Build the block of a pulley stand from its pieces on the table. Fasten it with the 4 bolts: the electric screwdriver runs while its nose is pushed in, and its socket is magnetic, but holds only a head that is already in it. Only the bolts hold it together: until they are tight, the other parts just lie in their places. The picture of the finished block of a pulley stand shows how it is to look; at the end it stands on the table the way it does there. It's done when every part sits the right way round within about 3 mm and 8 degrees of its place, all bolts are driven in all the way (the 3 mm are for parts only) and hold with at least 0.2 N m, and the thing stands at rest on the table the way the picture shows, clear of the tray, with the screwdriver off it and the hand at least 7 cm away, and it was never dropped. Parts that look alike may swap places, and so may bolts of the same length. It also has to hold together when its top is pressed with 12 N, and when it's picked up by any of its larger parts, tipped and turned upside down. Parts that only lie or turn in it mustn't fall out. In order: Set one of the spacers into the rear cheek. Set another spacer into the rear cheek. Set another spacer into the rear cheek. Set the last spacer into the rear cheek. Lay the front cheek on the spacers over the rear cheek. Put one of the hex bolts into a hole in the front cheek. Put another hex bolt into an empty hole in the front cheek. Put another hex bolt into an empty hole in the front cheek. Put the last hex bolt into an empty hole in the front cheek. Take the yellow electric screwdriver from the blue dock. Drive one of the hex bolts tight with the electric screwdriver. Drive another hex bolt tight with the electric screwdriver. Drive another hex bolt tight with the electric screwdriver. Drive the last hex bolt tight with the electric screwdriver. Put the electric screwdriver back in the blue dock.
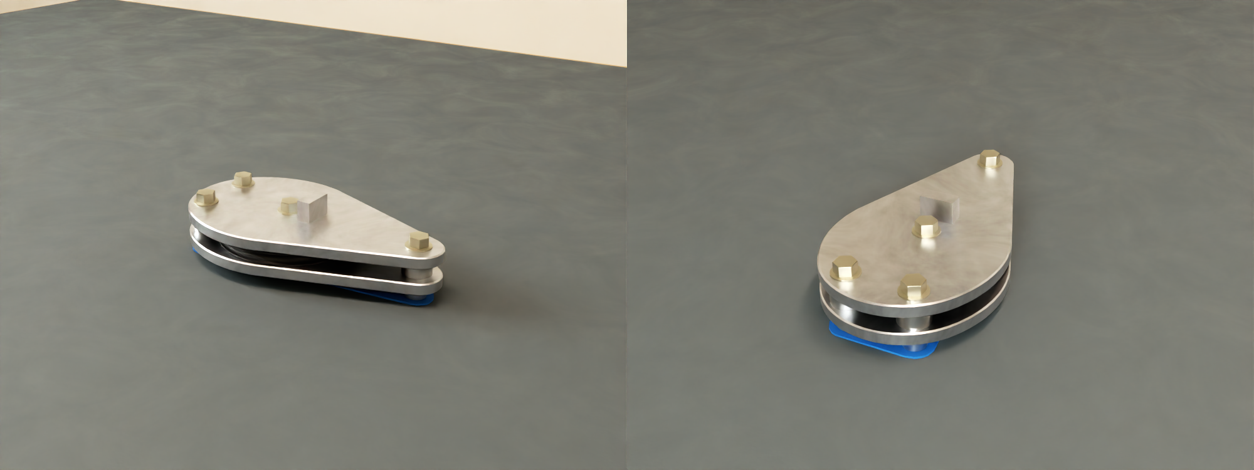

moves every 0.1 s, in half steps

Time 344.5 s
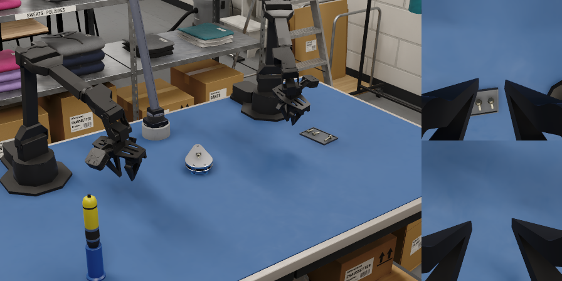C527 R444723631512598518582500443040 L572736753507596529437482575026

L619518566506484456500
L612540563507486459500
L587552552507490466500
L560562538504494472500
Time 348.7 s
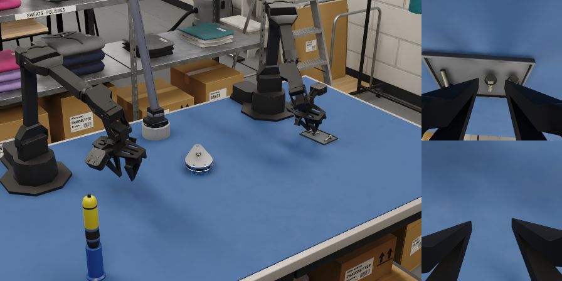C527 R444723631512598518582500443040 L591750764530589536427497569026

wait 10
L502502500500500500490
L504508499
L506514499
L506516499
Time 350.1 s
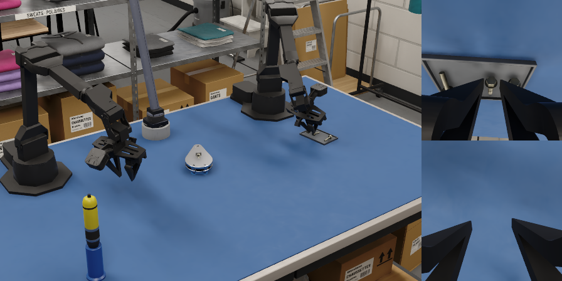C527 R444723631512598518582500443040 L592751764529589536427496569016

L506516499500498498500
L504516501
L502516502
L502514502
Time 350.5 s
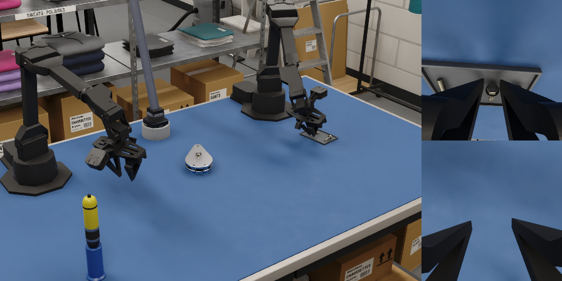C527 R444723631512598518582500443040 L592753764530588536427497568016

L502510500
hold
hold
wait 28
L502504500500500500484
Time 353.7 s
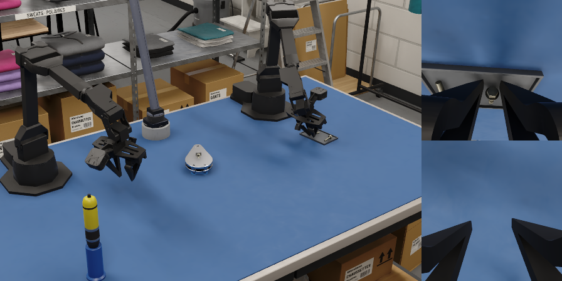C527 R444723631512598518582500443040 L592754764530588536427497568016

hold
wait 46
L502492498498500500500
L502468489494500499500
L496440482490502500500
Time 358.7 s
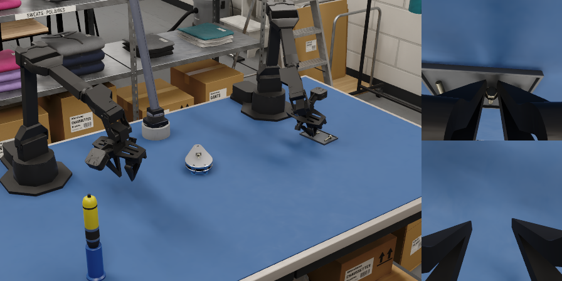C527 R444723631512598518582500443040 L592754764530588537427496568010

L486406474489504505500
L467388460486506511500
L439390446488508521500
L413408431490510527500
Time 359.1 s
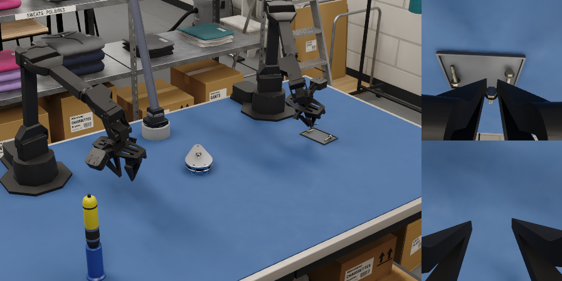C527 R444723631512598518582500443040 L589744762526590535429494570010

L390432422489510533500
L379450418490512537500
L375464417489514541500
L375476417489516543500
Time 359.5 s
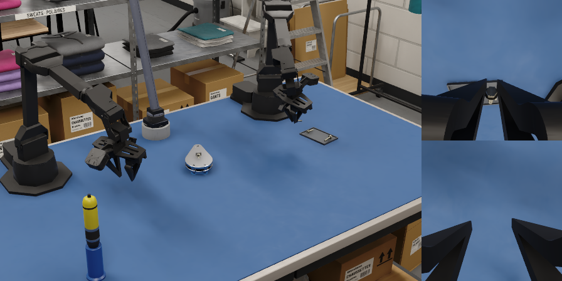C527 R444723631512598518582500443040 L571734749509595529435483574010

L375478415487518544500
L377478417485518544500
L380478420483520545500
L385478425481520545500
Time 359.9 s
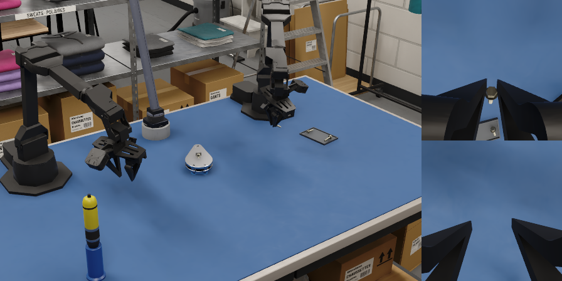C527 R444723631512598518582500443040 L554732738491597524446475580010

L391478426479520544500
L398478427477518544500
L403478425477518544500
L406478427477518544500
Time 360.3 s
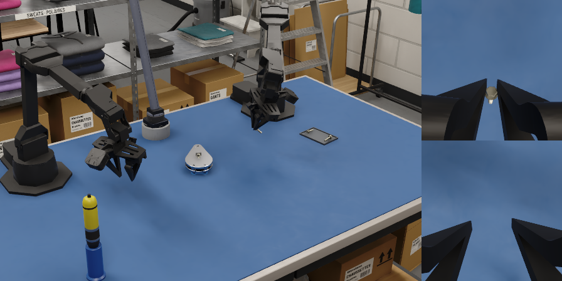C527 R444723631512598518582500443040 L536729727468593516464472589010

L406476427477518542500
L404476429475518543500
L401476432475518543500
L399476432473518543500
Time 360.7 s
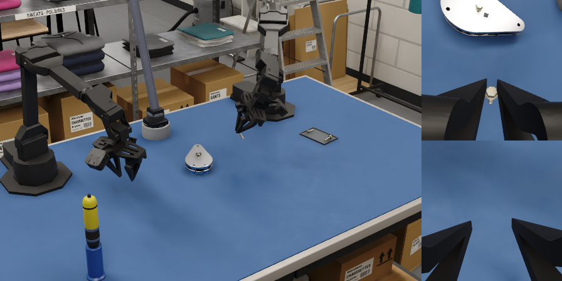C527 R444723631512598518582500443040 L522727717449585511479476595010

L399474432472518541500
L400474428472518541500
L399474424472518541500
L397480423472518541500
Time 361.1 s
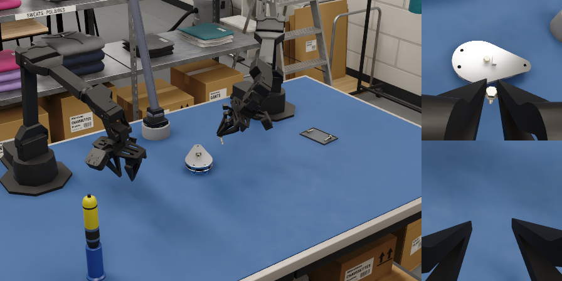C527 R444723631512598518582500443040 L507725707432573506494486599010

L394490421472516541500
L404506429475514536500
L426524445480510529500
L451532462486506520500
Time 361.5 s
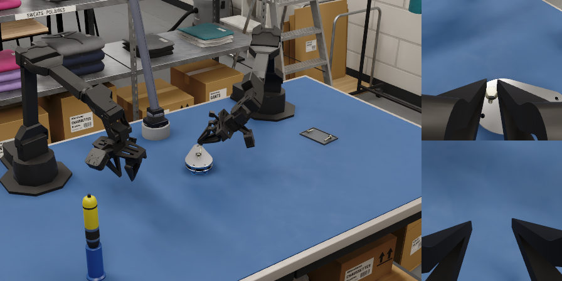C527 R444723631512598518582500443040 L494726698421561505503496600010

L470526474490502512500
L482514484
hold
hold
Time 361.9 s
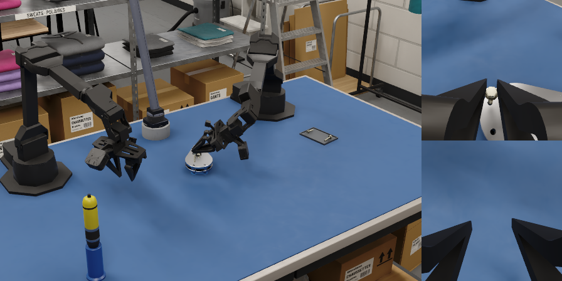C527 R444723631512598518582500443040 L489733694418557504505499600010

hold
hold
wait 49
L497490495
L497496495496500501500
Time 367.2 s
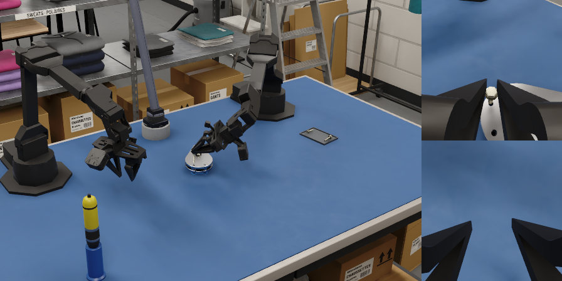C527 R444723631512598518582500443040 L489733694418556504505500600010

L495500495498500500500
L495502497
L493500497
L496498499498500500500
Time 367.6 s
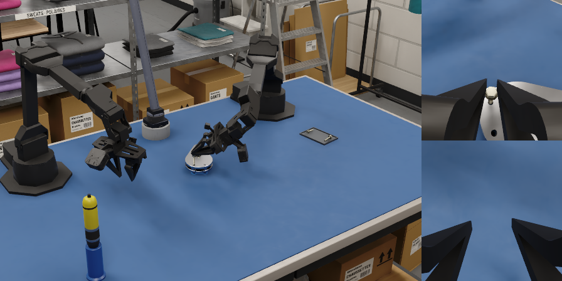C527 R444723631512598518582500443040 L489735694418557505505499600010

L496498499
L498498500
hold
L500496498
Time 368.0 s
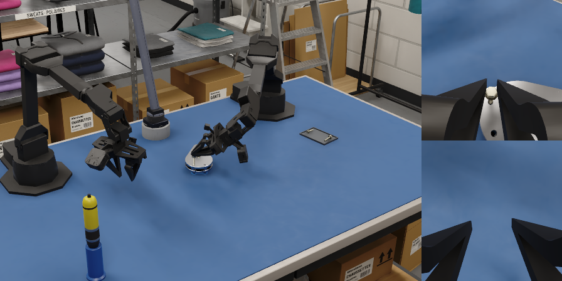C527 R444723631512598518582500443040 L489735694418557505505499600010

L499492496
L496492493
L494490491
hold
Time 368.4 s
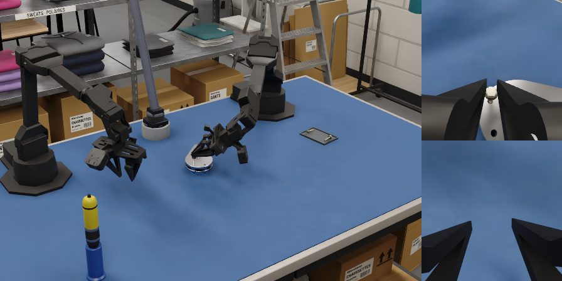C527 R444723631512598518582500443040 L489736694418557505505499600010

L492488493
L491492496
L495492497497500503500
L497492497
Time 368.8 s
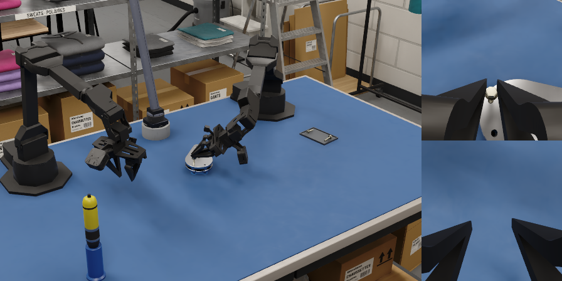C527 R444723631512598518582500443040 L489737694418557505505498600010

L499492496497498503500
hold
hold
hold
hold
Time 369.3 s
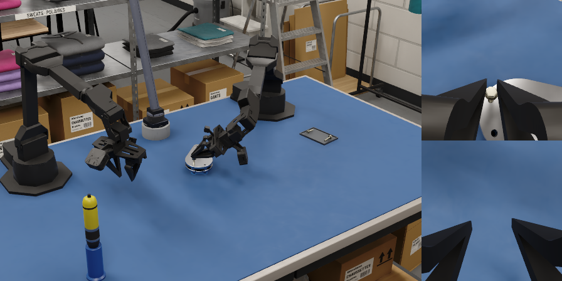C527 R444723631512598518582500443040 L489737694418557505505498600010

hold
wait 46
L497490497496500501500
L495498497
L493502497
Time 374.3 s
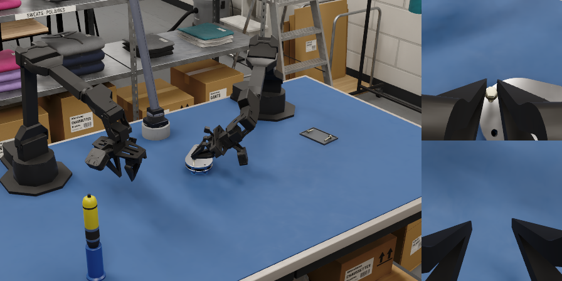C527 R444723631512598518582501443040 L489738694418557505505498600010

L493506497498500500500
L493506497
L495504497
L495500497
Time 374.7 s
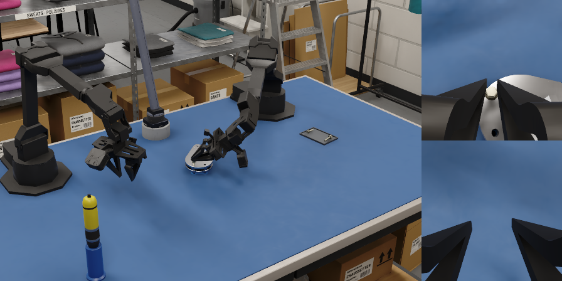C527 R444723631512598518582501443040 L489740694418557505504498600010

L495498497
hold
hold
hold
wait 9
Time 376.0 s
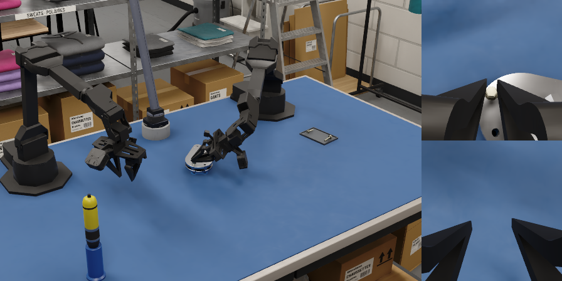C527 R444723631512598518582501443040 L489741694418557505505498600010

hold
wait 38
L496490499496500501514
L496490499496500501509
hold
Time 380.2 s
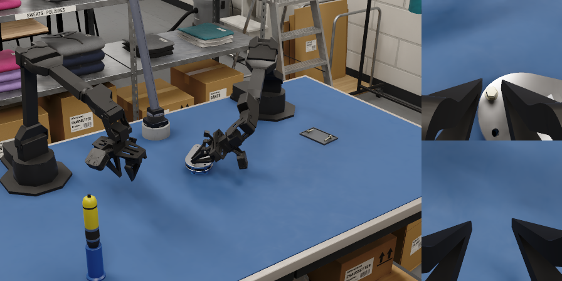C527 R444723631512598518582501443040 L489741694418557505505498600019

hold
hold
hold
hold
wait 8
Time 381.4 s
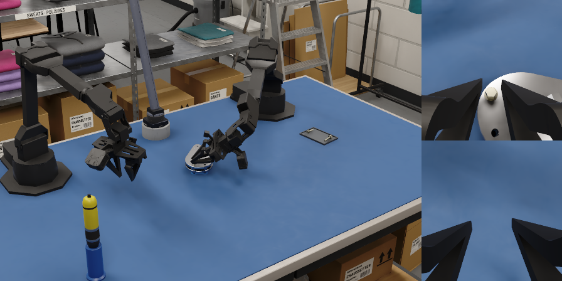C527 R444723631512598518582501443040 L489741694418557505505498600019

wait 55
L495472495495500503500
L492440492489500505500
L490412492486500503500
L492392493486500501500
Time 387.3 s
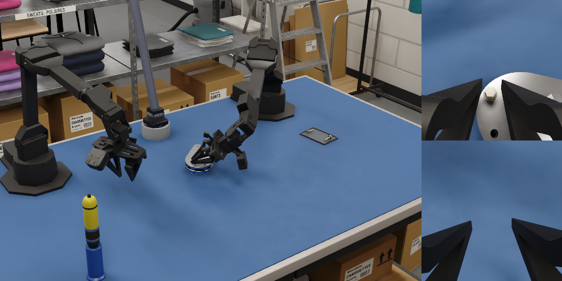C527 R444723631512598518582501443040 L489742694418558505504497600019

L504378501489496496500
L526380517492492492500
L553396537497488484500
L579420558503484479500
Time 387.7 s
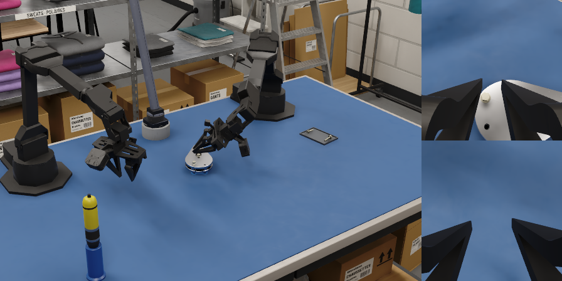C527 R444723631512598518582501443040 L490733696421561503502497600019

L598440570506478474500
L607456577508476470500
L612466578509474467507
L612472578509474465500
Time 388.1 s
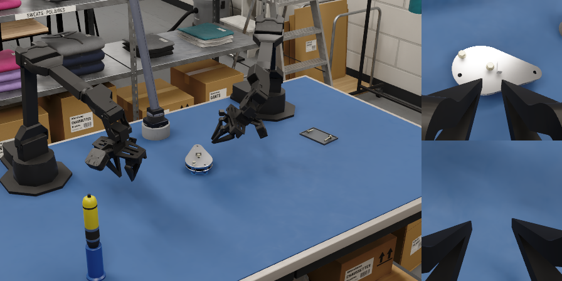C527 R444723631512598518582501443040 L507730708432573502489487599023

L610476578509474465500
L607476575509474465500
L604476573509472465500
L604476573511472465500
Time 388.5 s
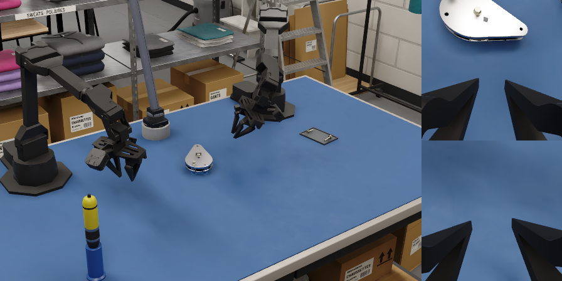C527 R444723631512598518582501443040 L523732721448585502472481594026

L604478573511472465500
L607482575511474465500
L608486578510474463500
L610488580510474463500
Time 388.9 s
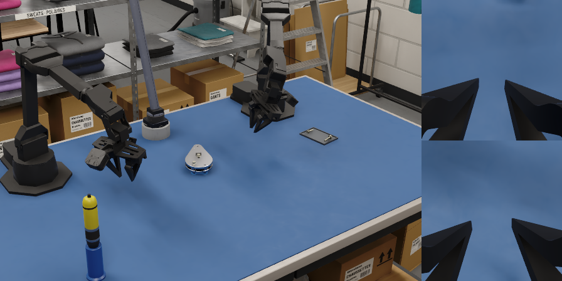C527 R444723631512598518582501443040 L539733732465594504455479587026

L610490582508474463500
L611490584508474463500
L613492585509474465500
L614492587507476466500
